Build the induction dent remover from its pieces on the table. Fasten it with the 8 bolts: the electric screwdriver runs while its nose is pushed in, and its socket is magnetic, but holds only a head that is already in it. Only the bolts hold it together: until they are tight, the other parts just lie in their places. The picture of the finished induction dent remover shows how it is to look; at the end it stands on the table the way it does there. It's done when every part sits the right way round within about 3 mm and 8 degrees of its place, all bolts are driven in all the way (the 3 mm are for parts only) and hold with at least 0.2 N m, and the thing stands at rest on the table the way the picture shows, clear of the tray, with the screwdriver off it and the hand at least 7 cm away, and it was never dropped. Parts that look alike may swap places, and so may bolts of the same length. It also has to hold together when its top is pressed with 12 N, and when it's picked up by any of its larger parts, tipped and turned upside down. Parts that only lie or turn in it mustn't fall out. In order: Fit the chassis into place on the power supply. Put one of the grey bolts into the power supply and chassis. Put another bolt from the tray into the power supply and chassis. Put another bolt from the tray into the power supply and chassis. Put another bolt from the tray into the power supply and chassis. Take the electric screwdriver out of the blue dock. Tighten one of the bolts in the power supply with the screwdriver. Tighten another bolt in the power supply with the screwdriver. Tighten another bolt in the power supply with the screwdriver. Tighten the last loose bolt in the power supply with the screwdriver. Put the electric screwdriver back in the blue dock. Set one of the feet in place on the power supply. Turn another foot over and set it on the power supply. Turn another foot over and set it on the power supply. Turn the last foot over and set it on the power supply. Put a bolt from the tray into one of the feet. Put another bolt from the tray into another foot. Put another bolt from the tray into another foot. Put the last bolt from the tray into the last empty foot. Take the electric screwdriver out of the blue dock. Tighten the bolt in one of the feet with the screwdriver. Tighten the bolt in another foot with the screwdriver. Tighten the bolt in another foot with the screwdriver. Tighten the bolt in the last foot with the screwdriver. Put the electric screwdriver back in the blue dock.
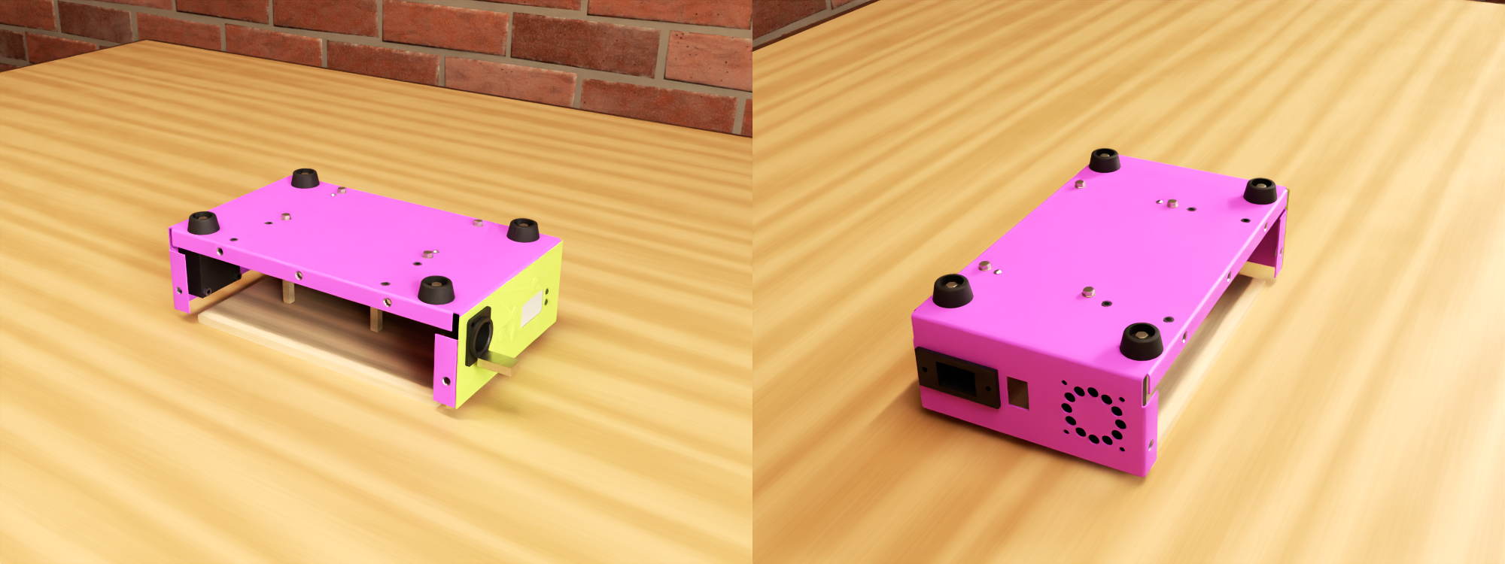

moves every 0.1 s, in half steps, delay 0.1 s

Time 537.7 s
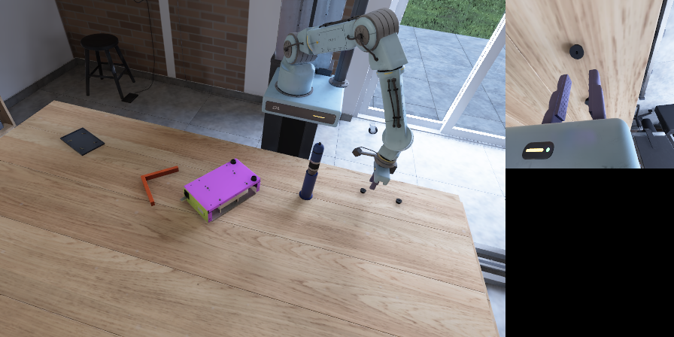C543 R619698448493600501526501597027e591579480

hold
hold
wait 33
R496502501498500493500
R487504502497500486500
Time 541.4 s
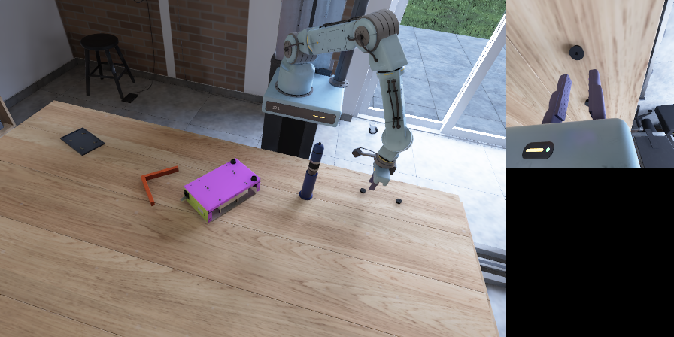C543 R619699448494600500526501597027e590579480

R480508503493500476500
R480512503490500468500
R483514503491502463500
R489516500491500463500
